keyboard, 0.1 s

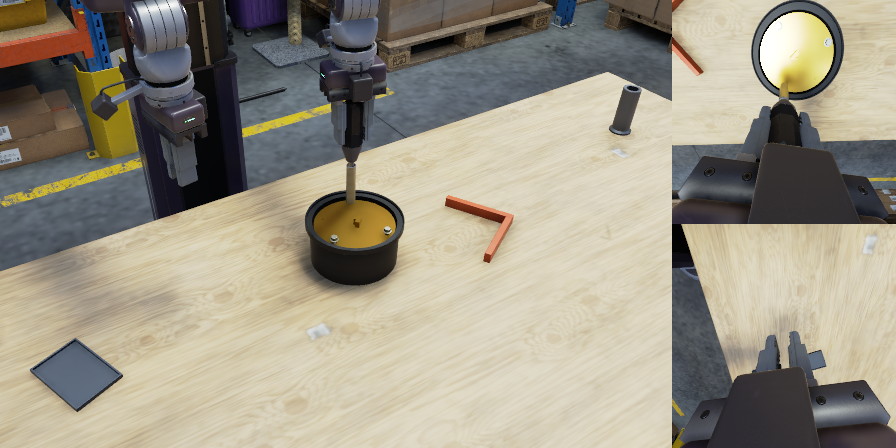R -224 528 796, -1 100 1, 65 1 -76, 16. L 27 540 932, 0 100 -1, -95 0 -32, 33. Base. Camera 1517, 0 62 79, 100 0 0

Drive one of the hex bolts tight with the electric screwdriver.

L> f1 x10
